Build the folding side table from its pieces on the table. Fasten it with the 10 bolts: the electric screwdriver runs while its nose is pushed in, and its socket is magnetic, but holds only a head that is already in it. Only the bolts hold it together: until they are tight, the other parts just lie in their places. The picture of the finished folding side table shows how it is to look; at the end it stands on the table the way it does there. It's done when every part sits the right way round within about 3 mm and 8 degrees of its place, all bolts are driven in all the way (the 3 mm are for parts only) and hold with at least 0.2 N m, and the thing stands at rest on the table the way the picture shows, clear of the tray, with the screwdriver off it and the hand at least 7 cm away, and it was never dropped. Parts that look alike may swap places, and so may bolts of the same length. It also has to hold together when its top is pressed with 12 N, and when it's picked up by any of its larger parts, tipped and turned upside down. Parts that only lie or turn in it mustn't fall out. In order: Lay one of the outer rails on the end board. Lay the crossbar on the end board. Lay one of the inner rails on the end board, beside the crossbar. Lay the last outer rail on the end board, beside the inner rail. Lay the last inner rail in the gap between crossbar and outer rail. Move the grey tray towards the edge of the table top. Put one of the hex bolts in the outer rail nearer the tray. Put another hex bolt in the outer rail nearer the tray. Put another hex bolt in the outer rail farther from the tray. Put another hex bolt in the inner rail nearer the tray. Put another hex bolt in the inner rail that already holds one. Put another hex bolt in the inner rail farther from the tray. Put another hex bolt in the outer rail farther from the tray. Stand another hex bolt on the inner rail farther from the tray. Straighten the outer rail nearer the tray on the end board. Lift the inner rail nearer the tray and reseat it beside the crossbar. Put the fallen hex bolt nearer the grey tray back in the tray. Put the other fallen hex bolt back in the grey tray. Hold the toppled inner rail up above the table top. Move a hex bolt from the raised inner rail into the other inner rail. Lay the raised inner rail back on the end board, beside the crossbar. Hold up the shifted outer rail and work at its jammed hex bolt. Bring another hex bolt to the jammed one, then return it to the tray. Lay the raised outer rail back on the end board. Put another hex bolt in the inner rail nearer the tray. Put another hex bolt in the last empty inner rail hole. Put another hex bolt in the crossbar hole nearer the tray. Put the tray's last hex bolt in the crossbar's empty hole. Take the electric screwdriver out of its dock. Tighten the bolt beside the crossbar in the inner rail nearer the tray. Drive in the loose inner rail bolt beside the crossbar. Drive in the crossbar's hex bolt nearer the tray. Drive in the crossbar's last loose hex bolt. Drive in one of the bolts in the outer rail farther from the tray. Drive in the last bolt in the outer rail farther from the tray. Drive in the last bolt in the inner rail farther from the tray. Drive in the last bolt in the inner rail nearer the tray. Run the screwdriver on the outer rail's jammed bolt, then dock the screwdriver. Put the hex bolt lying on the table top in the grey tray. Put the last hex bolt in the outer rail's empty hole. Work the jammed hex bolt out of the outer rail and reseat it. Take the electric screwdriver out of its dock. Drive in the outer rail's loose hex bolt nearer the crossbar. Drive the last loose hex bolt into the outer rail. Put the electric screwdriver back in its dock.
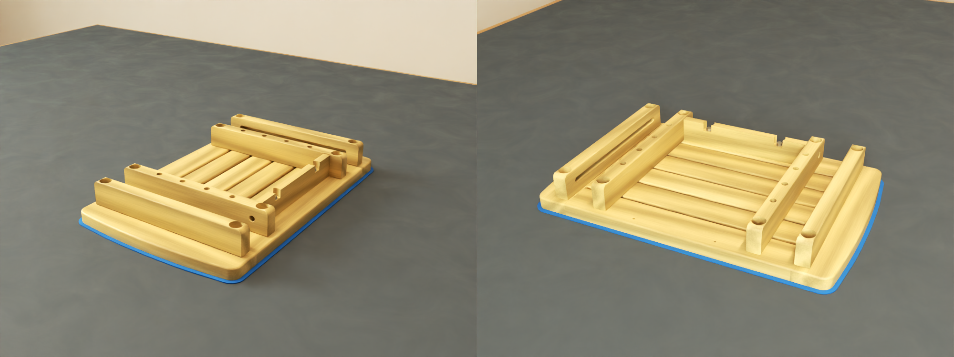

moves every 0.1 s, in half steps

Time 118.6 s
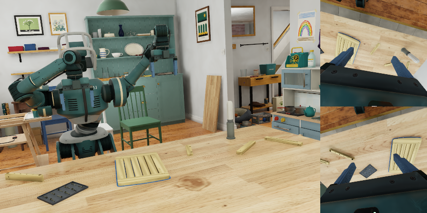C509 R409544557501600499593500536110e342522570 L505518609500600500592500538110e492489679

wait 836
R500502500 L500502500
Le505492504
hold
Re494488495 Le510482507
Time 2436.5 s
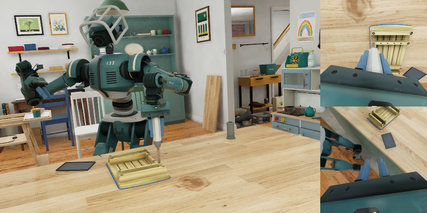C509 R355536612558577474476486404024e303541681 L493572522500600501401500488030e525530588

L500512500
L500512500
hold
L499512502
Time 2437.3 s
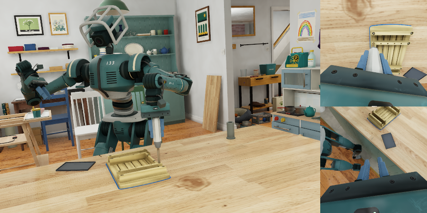C509 R355536612558577474476486404024e303541681 L493572522500600501401500488030e525530588

hold
hold
hold
hold
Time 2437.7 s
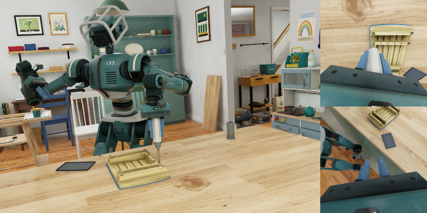C509 R355536612558577474476486404024e303541681 L493572522500600501401500488030e525530588

L500514500
hold
hold
L499514502
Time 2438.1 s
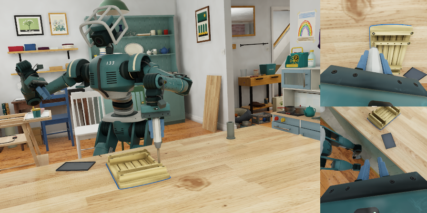C509 R355536612558577474476486404024e303541681 L493572522500600501401500488030e525530588

hold
hold
L500514500
hold
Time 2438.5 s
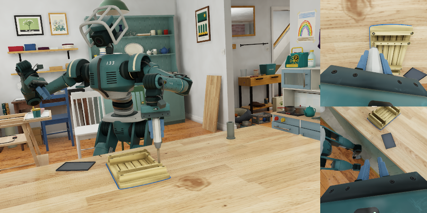C509 R355536612558577474476486404024e303541681 L493573522500600501401500488030e525530589

L500514500
hold
hold
L499514502
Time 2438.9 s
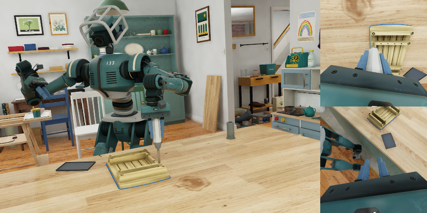C509 R355536612558577474476486404024e303541681 L493573522500600501401500488030e525530588

hold
L500514500
hold
L500514500
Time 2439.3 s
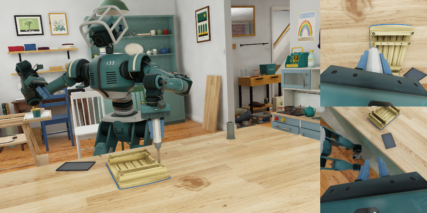C509 R355536612558577474476486404024e303541681 L493573522500600501401500488030e525530588

hold
hold
L499514502
hold
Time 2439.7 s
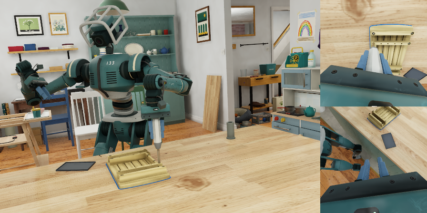C509 R355536612558577474476486404024e303541681 L493573522500600501401500488030e525531589

L500514500
hold
L500514500
hold
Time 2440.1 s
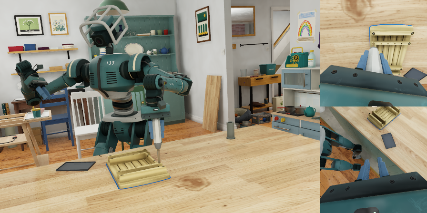C509 R355536612558577474476486404024e303541681 L493573522500600501401500488030e525531589

hold
L500514500
hold
hold
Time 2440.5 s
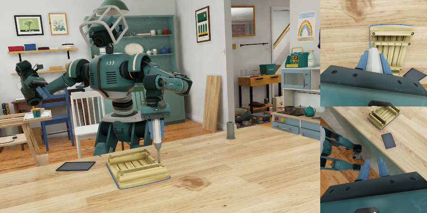C509 R355536612558577474476486404024e303541681 L493573522500600501401500487030e525531589

L500516500
hold
L500514500
hold
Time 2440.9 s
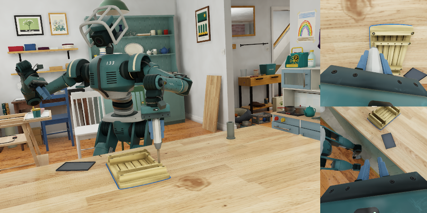C509 R355536612558577474476486404024e303541681 L493573522500600501401500488030e525531589

hold
hold
hold
hold
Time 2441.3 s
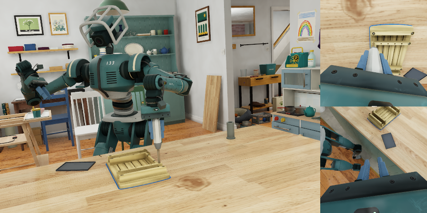C509 R355536612558577474476486404024e303541681 L493573522500600501401500488030e525531589

hold
Le486536505
hold
hold
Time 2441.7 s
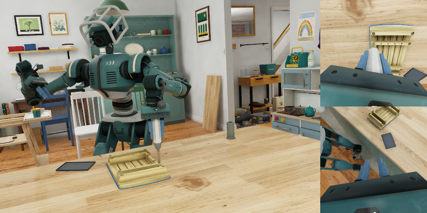C509 R355536612558577474476486404024e303540681 L493573522500600501401500488030e523535589

hold
hold
L500510500
L500504500
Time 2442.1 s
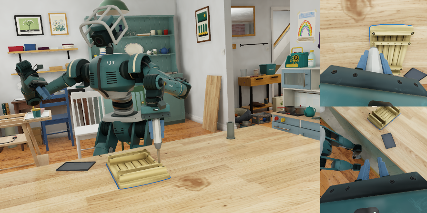C509 R355536612558577474476486404024e303541681 L493573522500600501401500488030e523535589

L499496502
L499492502
L499486502
L499476502
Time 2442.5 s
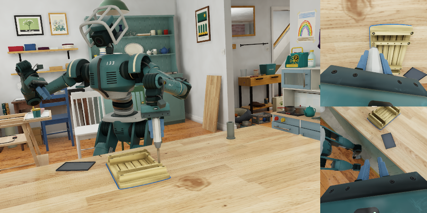C509 R355536612558577474476486404024e303541681 L493572522500600501401500488030e523534589

L497468508e507480498
L495474514
L489478527
L478480549e528488519
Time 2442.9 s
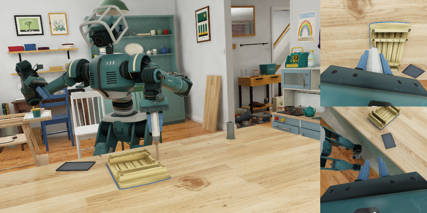C509 R355536612558577474476486404024e303540681 L491566525500600501401500488030e525531589

L470482565e539478525
L467490573500500500500
L467496573
L470502570
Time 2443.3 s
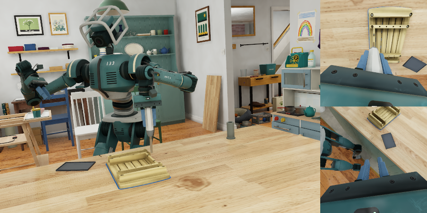C509 R355536612558577474476486404024e303541681 L484564540500600501401500488030e533528595

L476506557
L483512539
L491510521
L496504509
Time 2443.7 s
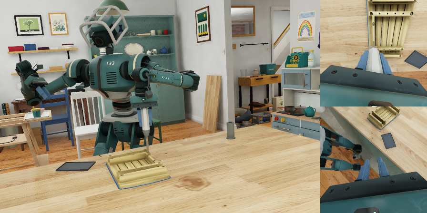C509 R355536612558577474476486404024e303541681 L480566549500600501401500488030e536527598

hold
L500498500
hold
hold
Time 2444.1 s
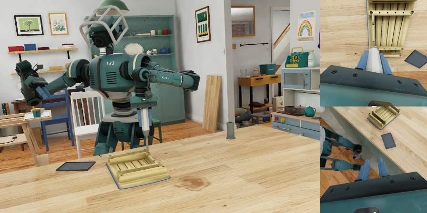C509 R355536612558577474476486404024e303541681 L480566549500600501401500488030e536527598

hold
hold
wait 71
L500500500
L500506503
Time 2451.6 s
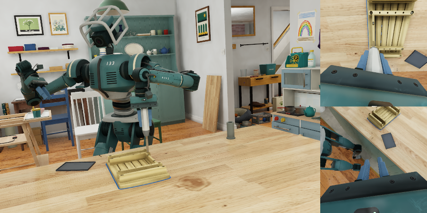C509 R355536612558577474476486404024e303541681 L480567549500600501401500488030e536527598

L500510503
L500512503
L500512500
L500512500
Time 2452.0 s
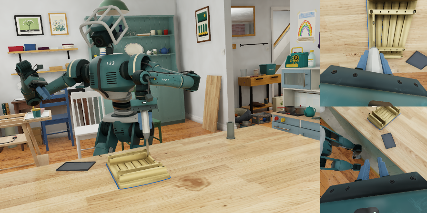C509 R355536612558577474476486404024e303541681 L480570549500600501401500488030e536528598

L500512500
L499512502
L500514500
L500510500
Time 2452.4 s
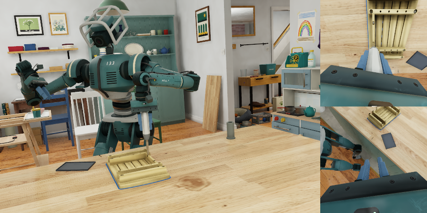C509 R355536612558577474476486404024e303541681 L480571549500600501401500488030e536528598

L500510500
hold
L502510501
hold
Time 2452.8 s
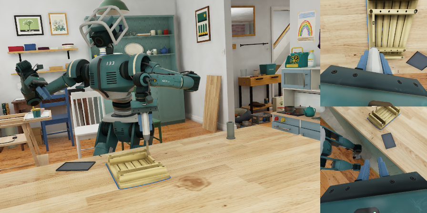C509 R355536612558577474476486404024e303541681 L480572550499600501401499488030e536528599

L500510500
L500510500
L500510500
L500512500
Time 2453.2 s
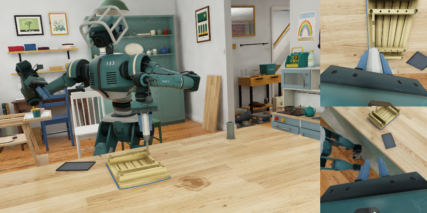C509 R355536612558577474476486404024e303541681 L480572549499600501401500488030e536528599

hold
hold
hold
L500512500
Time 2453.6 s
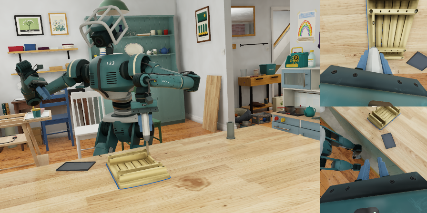C509 R355536612558577474476486404024e303541681 L480572549500600501401500488030e536528599

hold
hold
hold
L499512502
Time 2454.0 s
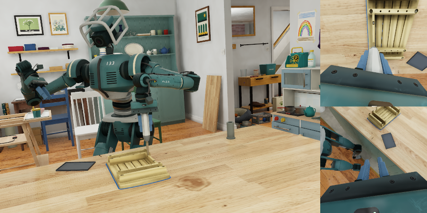C509 R355536612558577474476486404024e303541681 L480572549500600501401500488030e536528599

hold
L500512500
hold
L500512500
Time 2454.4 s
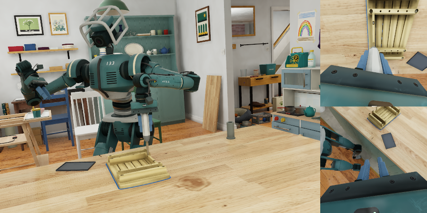C509 R355536612558577474476486404024e303541681 L480572549500600501401500488030e536528599

hold
hold
L502512501
hold
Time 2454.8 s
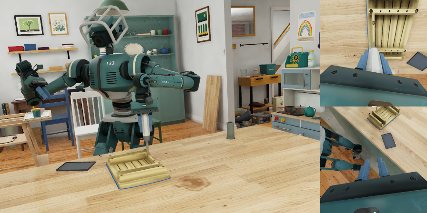C509 R355536612558577474476486404024e303541681 L480573550499600501401500488030e536528599

L500512500
hold
L500512500
hold
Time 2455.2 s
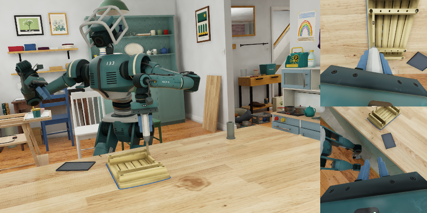C509 R355536612558577474476486404024e303541681 L480573549500600501401500488030e536529599

hold
L500512500
hold
hold
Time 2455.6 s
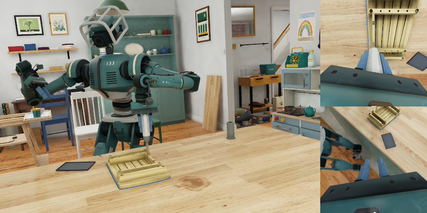C509 R355536612558577474476486404024e303541681 L480573549500600501401500488030e536529599

L500512500
hold
L502512501
hold
